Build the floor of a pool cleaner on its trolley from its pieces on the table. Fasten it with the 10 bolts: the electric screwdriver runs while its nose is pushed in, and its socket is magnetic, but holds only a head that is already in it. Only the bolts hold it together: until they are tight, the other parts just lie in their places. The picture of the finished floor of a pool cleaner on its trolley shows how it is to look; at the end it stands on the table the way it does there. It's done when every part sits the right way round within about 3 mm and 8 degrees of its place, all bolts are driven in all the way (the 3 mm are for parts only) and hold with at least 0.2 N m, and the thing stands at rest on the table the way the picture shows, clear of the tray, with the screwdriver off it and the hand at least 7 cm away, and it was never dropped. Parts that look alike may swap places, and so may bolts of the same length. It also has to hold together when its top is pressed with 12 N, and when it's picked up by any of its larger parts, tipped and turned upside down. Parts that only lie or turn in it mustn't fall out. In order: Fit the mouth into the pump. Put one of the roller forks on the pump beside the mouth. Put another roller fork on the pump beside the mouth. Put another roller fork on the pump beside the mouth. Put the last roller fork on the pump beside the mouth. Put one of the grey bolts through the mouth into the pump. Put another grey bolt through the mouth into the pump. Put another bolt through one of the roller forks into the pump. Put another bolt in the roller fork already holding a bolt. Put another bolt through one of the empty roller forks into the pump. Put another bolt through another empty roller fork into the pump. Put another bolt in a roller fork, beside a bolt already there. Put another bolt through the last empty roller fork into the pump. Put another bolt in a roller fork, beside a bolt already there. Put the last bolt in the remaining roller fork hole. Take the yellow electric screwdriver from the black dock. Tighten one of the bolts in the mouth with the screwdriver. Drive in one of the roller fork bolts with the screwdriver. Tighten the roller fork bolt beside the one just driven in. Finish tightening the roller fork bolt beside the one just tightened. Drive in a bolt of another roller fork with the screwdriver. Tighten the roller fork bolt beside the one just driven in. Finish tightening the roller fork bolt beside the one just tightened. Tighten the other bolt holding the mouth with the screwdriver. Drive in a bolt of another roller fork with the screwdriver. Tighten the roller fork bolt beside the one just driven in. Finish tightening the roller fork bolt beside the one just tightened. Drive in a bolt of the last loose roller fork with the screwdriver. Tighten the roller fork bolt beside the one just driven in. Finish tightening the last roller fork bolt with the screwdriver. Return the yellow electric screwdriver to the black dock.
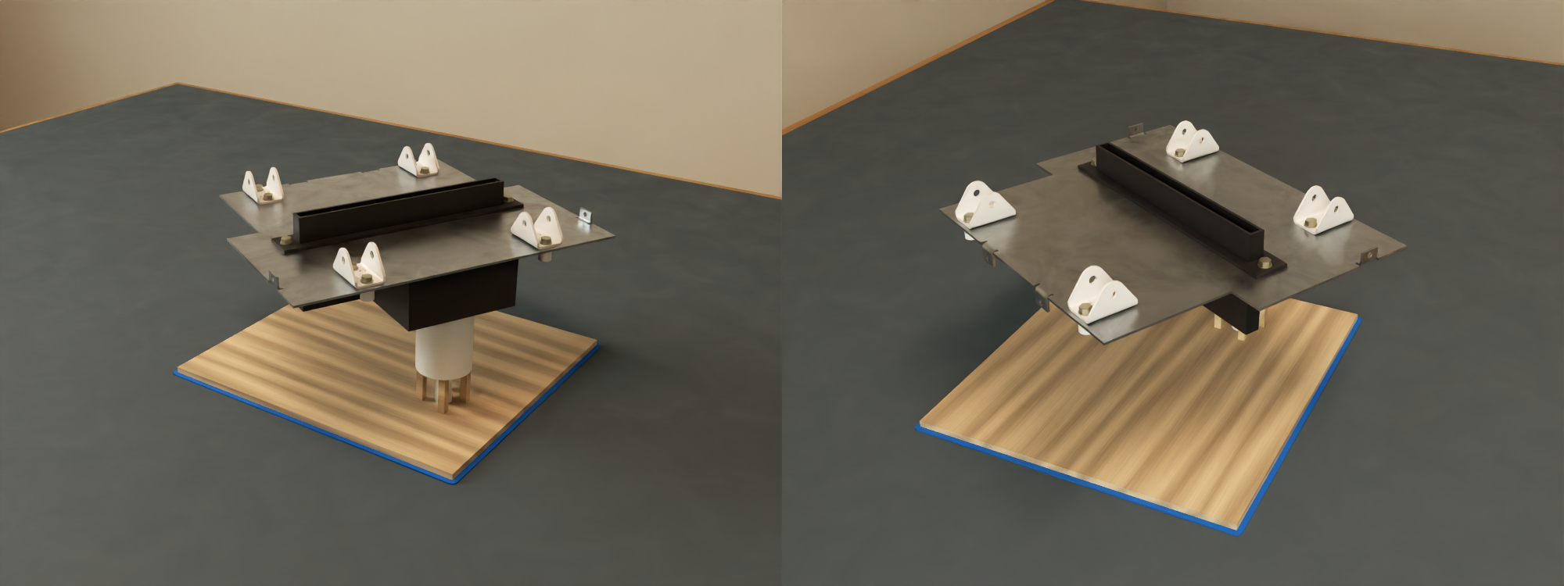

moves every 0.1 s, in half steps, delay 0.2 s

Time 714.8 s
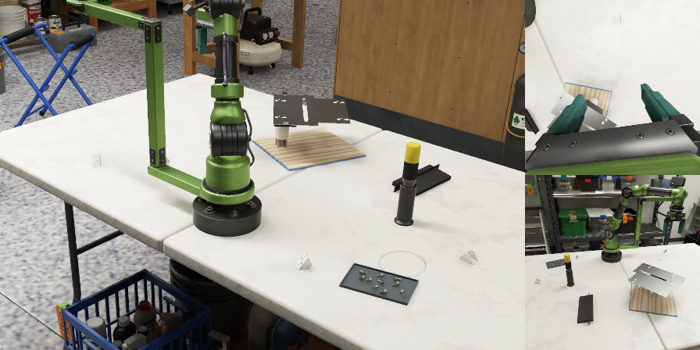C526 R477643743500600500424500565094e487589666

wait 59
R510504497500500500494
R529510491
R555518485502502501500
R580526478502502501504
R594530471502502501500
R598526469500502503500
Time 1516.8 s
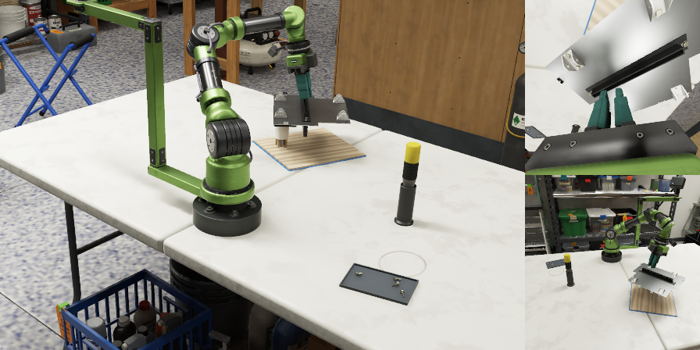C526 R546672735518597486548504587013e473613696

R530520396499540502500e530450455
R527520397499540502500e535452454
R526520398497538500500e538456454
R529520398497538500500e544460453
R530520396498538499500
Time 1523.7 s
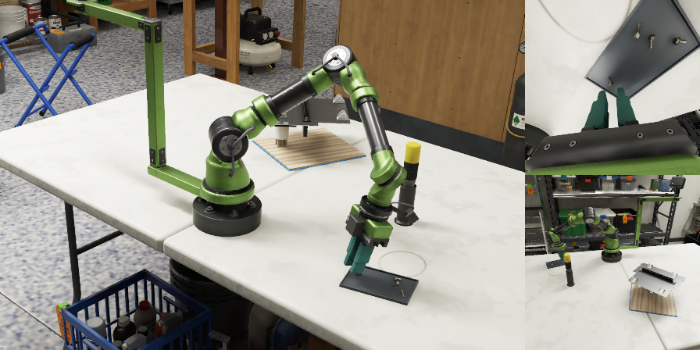C526 R562706575483598501533507406040e553614641

R530464489500544466500
R532468486497546466500
R532472483494544467500
R525486486493534473500
R518502488494524481500
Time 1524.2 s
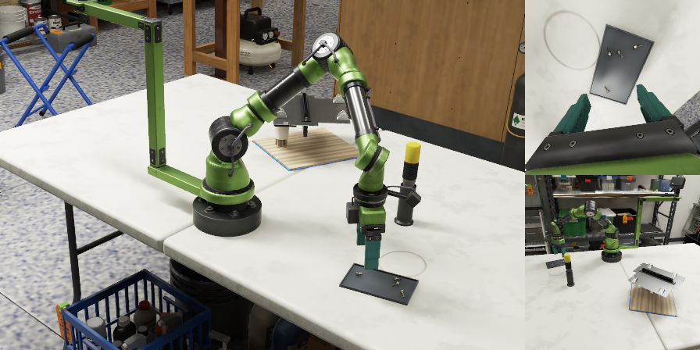C526 R570698572512599502497502400080e547608640

R509512494497514490500
R503512500
hold
R500502500
hold
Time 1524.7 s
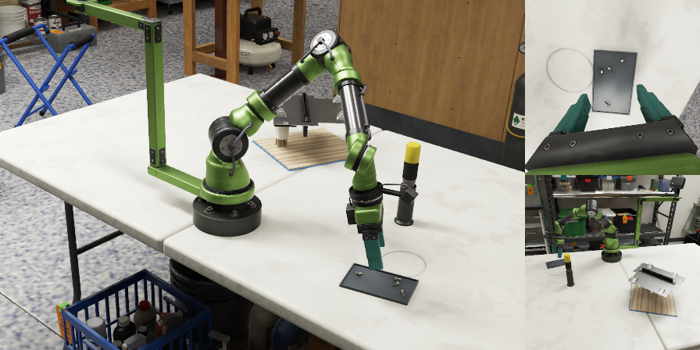C526 R573699571523597496482500402080e548608641

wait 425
R501500498500504503460
R505502496501514508460
R509504491503526512460
R511506488506538516500
R514506488509546521460
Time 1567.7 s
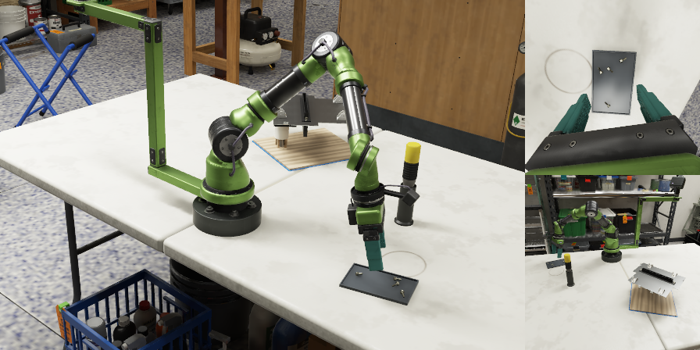C526 R574699570518598495472500404064e551612643

R514506490512548521463
R513508489514550518500
R514508490516550516500
R516508492517548517500
R516508492517548517500
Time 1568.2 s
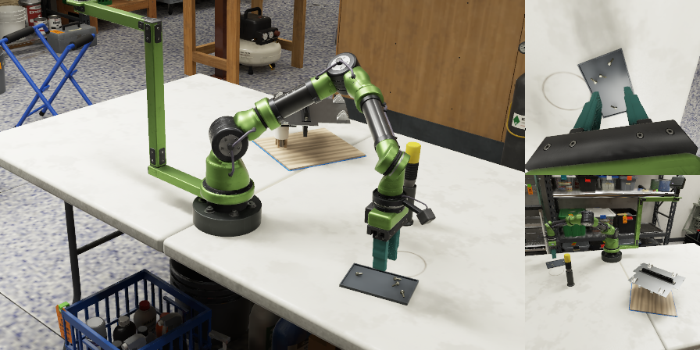C526 R578701567499600503433501426024e559625638

R517508493518550516500
R519510494521550512500
R519510494522548511500
R519510494521548508500
R519514494519544504500e502540452
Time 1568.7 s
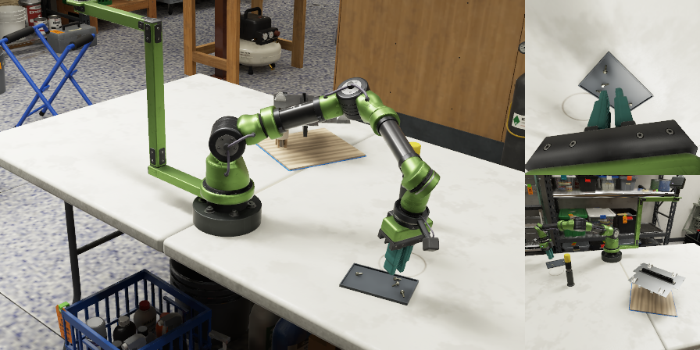C526 R582703565490597521409500459013e563634624

R513524495514530500500
R507532497509516501500e507538483
R503526500
R500516500
hold
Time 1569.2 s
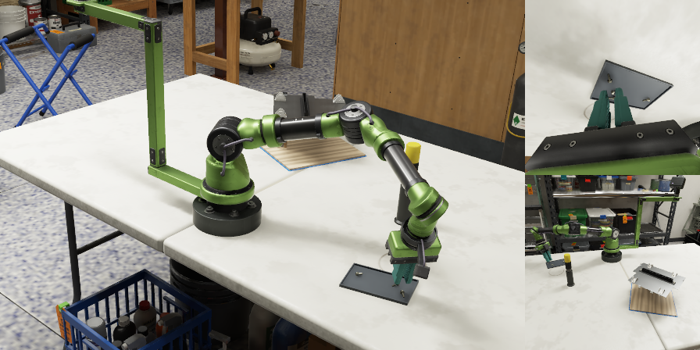C526 R585709564494593536401499487013e564643616

hold
hold
hold
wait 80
R500504500
R500512503498500499500
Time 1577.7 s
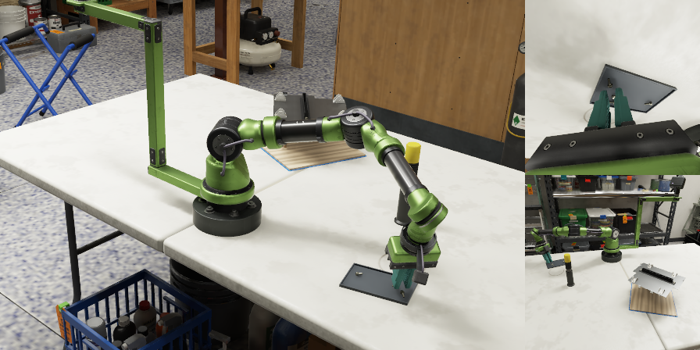C526 R585710564495593536401499486013e564644616

R500516503
R500514503
hold
R502504501
R500502500500498500487
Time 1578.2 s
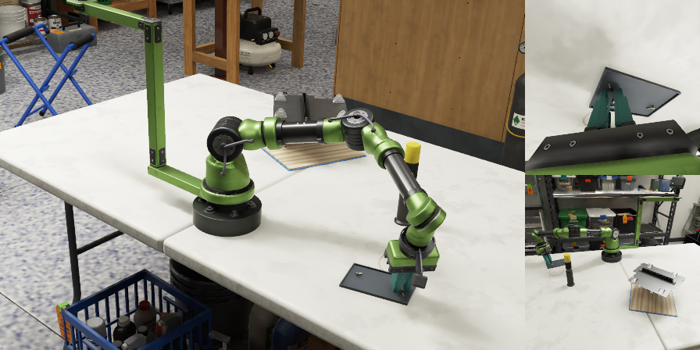C526 R585713565495593535401500486013e564645617

hold
R500500500
hold
hold
hold
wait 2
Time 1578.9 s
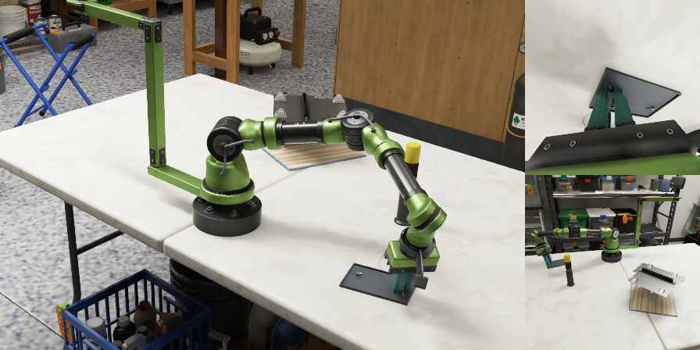C526 R585713565495593535401500486009e564645617

hold
hold
hold
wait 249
R500492500
R500474500
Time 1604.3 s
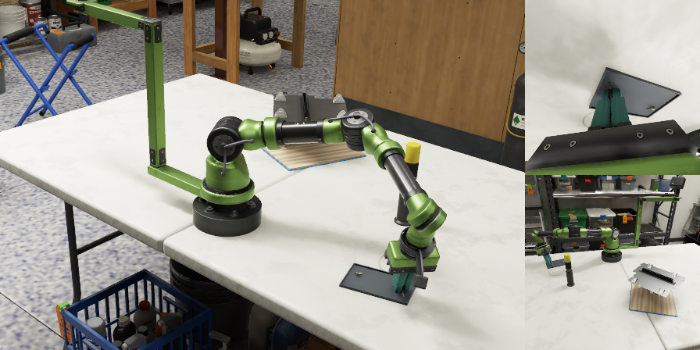C526 R585713565495593535401500486006e564645617

R498458506500494497500
R497450518499478492500
R495448531502464487500
R493450541506454482500
R492454546508448479500
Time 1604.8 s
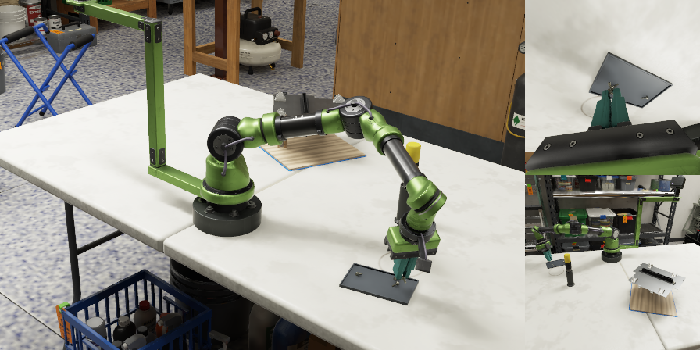C526 R585703568495594535404506471006e563636621

R492454546508446479500
R490454545508446479500
R492454546506446477500
R492458546506446477500
R492464549506446477500
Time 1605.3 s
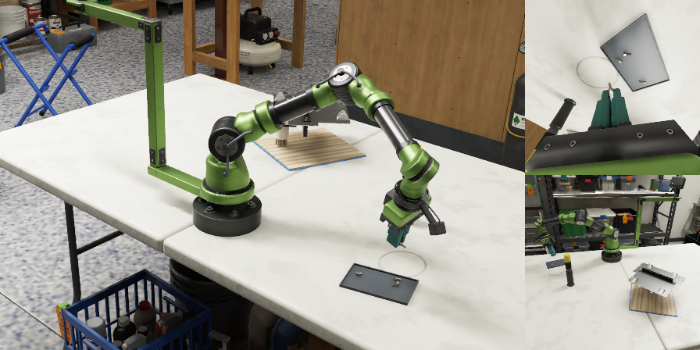C526 R582690580496592539432526431006e555619628

R490472552506446477500
R490482559505446476500
R490492562503448475500
R487498562505448476500
R486500564507448476500
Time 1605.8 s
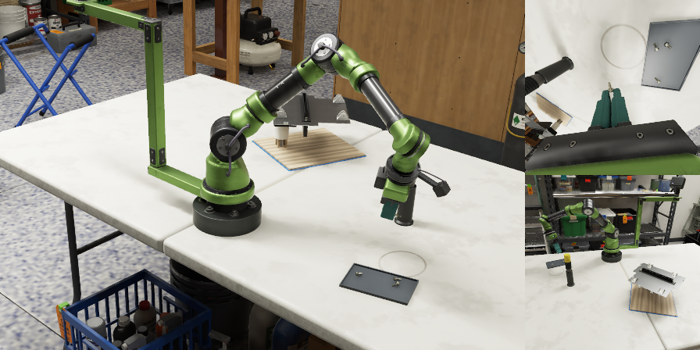C526 R579684595497591541481540410006e545606635

R488500565507448476500
R490498566506448475500
R489498563506448475500
R489500563507448473500
R488500565507450473500
